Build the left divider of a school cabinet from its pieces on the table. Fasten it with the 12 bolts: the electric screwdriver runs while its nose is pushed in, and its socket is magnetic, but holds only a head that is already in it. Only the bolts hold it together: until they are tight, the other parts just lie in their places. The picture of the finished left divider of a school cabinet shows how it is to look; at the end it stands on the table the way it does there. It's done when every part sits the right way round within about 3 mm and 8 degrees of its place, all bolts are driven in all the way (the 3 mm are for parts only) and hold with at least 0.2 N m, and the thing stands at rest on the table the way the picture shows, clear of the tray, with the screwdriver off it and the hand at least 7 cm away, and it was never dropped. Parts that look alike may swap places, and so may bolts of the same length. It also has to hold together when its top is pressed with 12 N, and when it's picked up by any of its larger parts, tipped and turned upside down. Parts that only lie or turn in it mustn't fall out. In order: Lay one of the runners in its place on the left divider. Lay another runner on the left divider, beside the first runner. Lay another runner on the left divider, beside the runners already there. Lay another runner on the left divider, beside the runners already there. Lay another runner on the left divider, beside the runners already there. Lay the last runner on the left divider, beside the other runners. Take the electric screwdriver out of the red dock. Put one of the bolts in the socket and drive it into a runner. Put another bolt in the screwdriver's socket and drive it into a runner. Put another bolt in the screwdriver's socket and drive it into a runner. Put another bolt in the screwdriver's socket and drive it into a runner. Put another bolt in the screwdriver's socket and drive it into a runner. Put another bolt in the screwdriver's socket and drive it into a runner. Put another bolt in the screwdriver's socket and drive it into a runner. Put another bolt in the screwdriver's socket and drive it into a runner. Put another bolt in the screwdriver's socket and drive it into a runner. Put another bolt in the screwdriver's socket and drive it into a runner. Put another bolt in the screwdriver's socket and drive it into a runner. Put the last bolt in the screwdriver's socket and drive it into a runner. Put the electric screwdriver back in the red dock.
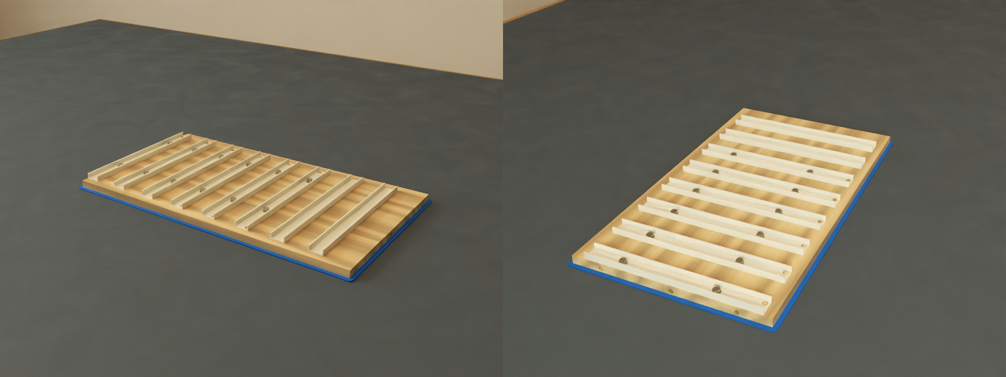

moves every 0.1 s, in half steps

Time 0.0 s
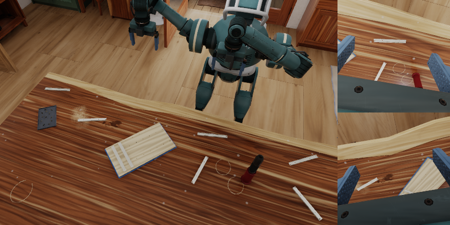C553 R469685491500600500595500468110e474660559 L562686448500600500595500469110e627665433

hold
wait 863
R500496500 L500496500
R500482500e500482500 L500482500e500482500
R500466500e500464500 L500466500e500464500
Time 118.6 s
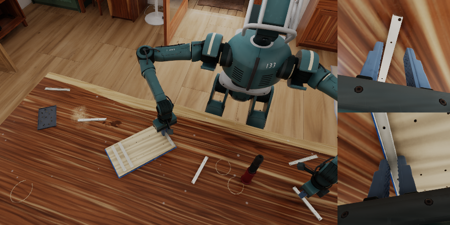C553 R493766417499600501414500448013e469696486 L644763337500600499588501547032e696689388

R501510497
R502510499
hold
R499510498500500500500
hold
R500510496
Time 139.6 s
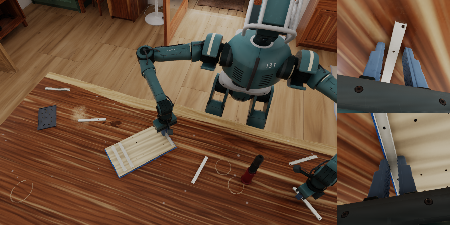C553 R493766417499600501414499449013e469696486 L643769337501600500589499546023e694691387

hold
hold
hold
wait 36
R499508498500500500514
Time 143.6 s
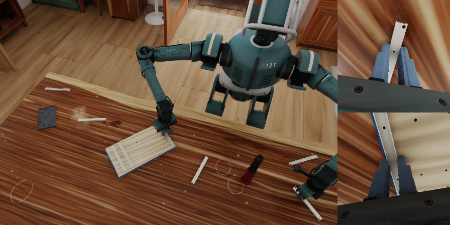C553 R493766417499600501414499449013e469696486 L643768337501600500589499546013e694691387

R499508498500500500513
hold
R497506499
R498496501 L497492499
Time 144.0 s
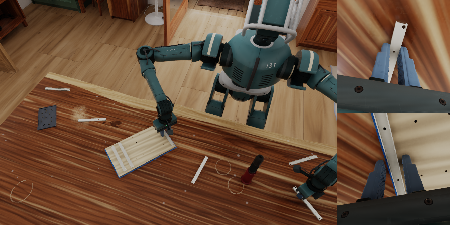C553 R493766417499600501414499449026e469696486 L643768337501600500589499546013e694691387

R500476500 L498476501
R513450498498502496500 L492452511502500504500
R532432493496508493500 L481434525504500507500
R555432485494520480500 L464434543506502515500
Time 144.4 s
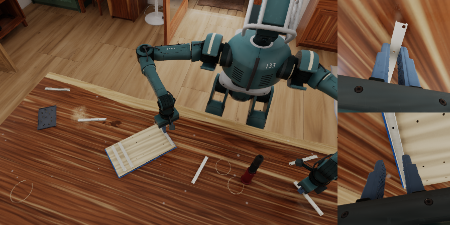C553 R497755416503600499412502453026e469694487 L640757341497600501589503546013e696688388

R577444479492532463500 L446446561509504527500
R592454478494544449504 L435454574514508540500
R603458477497552437500 L430456579515510551500
R606458475500554430500e500500518 L429456581516510557500
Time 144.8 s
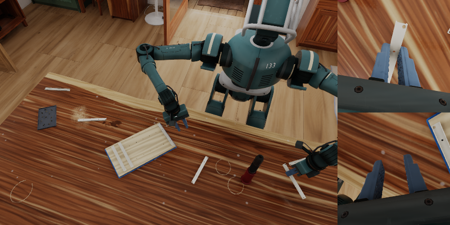C553 R518745411540591488409538484030e469694488 L626747357466593511587527542013e704688393

R602458475506552425500 L427454582518508561500
R600458476512548422504 L425454581516508562500
R599456478518544421500 L425452581514508562500
R597450479523538418500 L426450579514508562500
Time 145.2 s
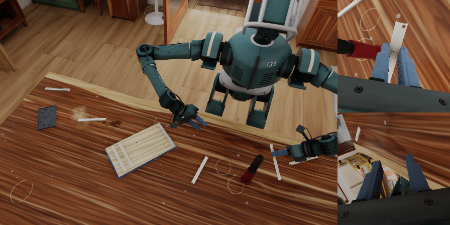C553 R539735407578558476445582518034e469696490 L610736375430568523570558541013e711692400

R590446479527532417500 L429452577512508563500
R585448477529524420500 L428452575512506563500
R585452477528516427500e506540463 L426452574512504563500
R577460479524510441500 L428452570510502558500
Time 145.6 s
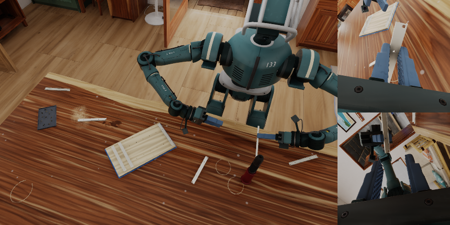C553 R556726403594518470495592540034e470704485 L596727389411532531544579544013e713700402

R564472481517506460500 L434454563509500552500
R550484488508502476500 L441460555507500539500e473550487
R537494490502500490500 L449472542505500527500
R526498493 L459484530503500514500
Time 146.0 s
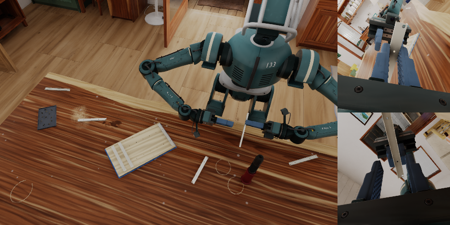C553 R569722399595501469515587547034e472710477 L581718402405501532518586548013e707711400

L468492521501498506500
L478496514
L489500505500500500500
hold
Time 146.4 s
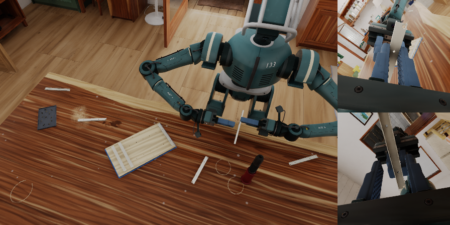C553 R570722399595501469515587547034e473711476 L577718404405500532516586548013e703714397

hold
hold
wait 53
R512502496
R525504492500502500500
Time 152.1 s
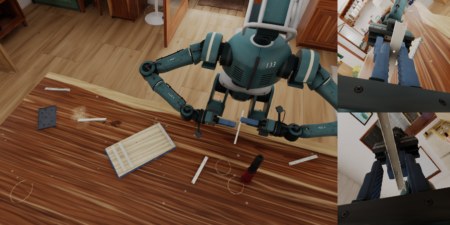C553 R571722399595501469515587547034e473711475 L577718404405500532516586548013e703714397

R529504490
R523502493
R514500497
hold
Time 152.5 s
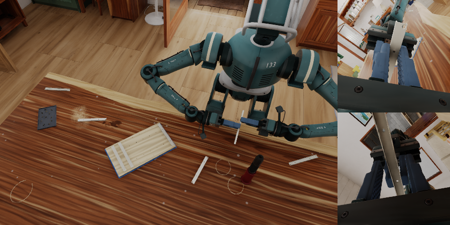C553 R576722397595501468515587547034e474713471 L577718404405500532516586548013e703714397

hold
R500500500500500500473
hold
hold
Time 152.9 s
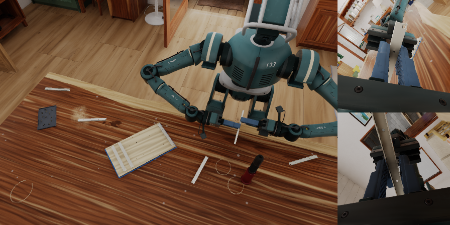C553 R576722397595501468515587547017e474713471 L577718404405500532516586548013e703714397

hold
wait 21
R500502500500500500500
hold
hold
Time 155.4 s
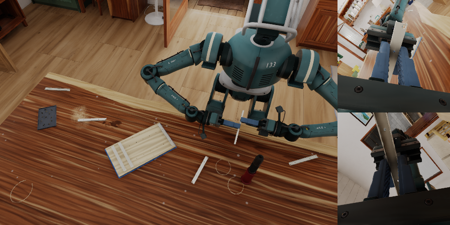C553 R576722397595500468515587547013e474713471 L577718404405500532516586548013e703713397

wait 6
L500498500500500500516
hold
hold
hold
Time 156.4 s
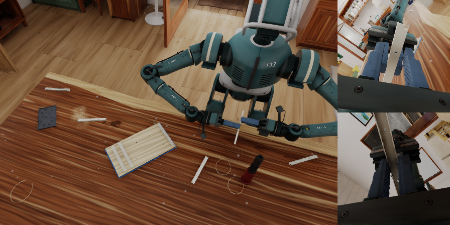C553 R576722397595501468515587547013e474713471 L577718404405500532516586548029e703713397

R492498502 L508500498
R481498507 L521500494
R462504513499500503500 L542504485502500499500
R436514515496500506500 L562512477505500493500
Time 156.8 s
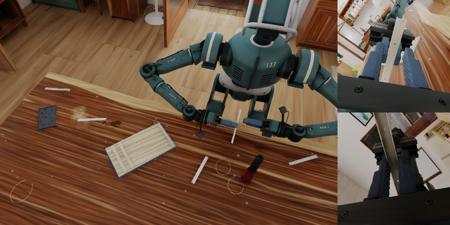C553 R573722399595501468515587547013e473712475 L581718403405500532516586548029e708712401

R419526517493498517500 L576520472510500479500
R410536517488496533500 L580530472518498464500
R406542514480494549500 L583542473525494449500
R407546512476490562500 L585552477532488436500
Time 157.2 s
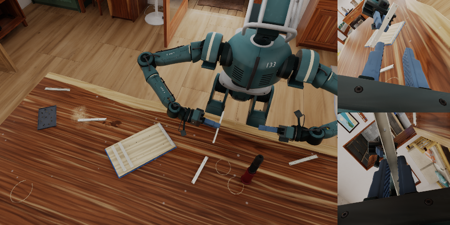C553 R552730402593520469493592538013e470704486 L600724397407520531535572559029e718701410

R407548512474484572500 L587556478535480428503
R407548512475478574500 L589552477535472424500
R404548515477470574500 L590548474532466423500
R400548515479466574500 L592548473527460425500
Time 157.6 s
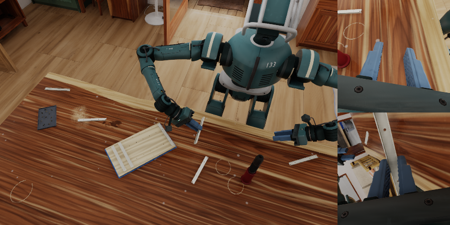C553 R534738404579556474447583518013e469697491 L617734393421556525550535580032e724694418

R398546516483462572500 L594548472523454426500
R396544517489456571500 L593546475519450427500
R396542517494452568500 L593546475512446431500
R396538513498450566500e500490478 L592546473506442432500
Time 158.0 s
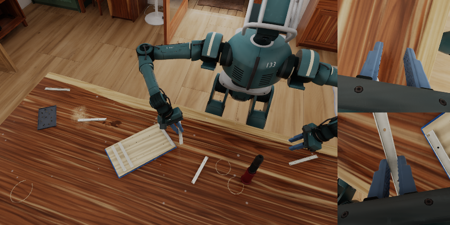C553 R508749408541590486409539483013e469695490 L640745387458590513520495598032e725692421

R399538514502450562500 L589546472499444437500
R404542513507456553500 L585548472495450446500
R421544513509464540500 L573548476492460459500
R448540509507476526500 L551544481493474472500
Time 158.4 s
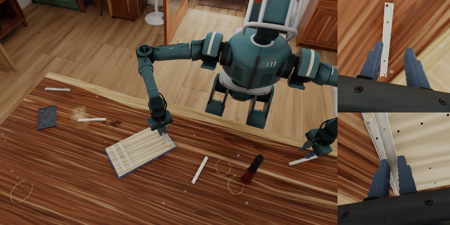C553 R490756411509600496410506457013e469695486 L656754382490599503484495599032e725692420

R472536503504486516500 L532538488496484484500
R489532501 L514534497
R497522499 L505524502499498498500
R500510500 L501512502
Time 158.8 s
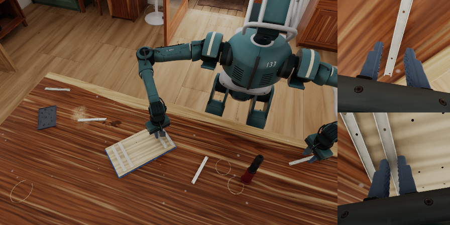C553 R484764411499600499414499449013e469697485 L662762380500600500473500596032e725693419

hold
hold
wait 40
R500502500
R502508499499500498500
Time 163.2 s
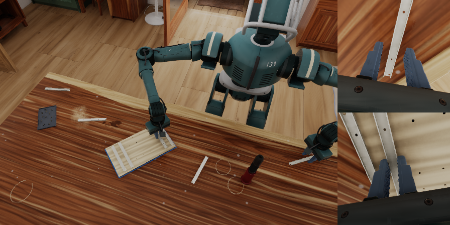C553 R484764411499600499414499449013e469697485 L662763380500600500473500596032e725694419

R502510499
R503508501
R501506502
R501506502
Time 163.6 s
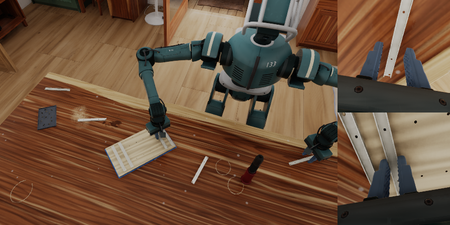C553 R485766411500600499414499449013e469697485 L662763380500600500473500596032e725694419

R500506500
hold
R502506499
R503508501
hold
R501508502
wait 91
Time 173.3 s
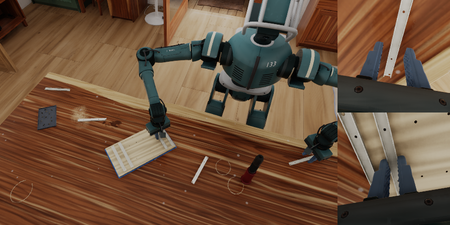C553 R485766412500600499414499449013e469697485 L662763380500600500473500596032e725694419

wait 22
L497502499
L496514500
L496524502
L496524502
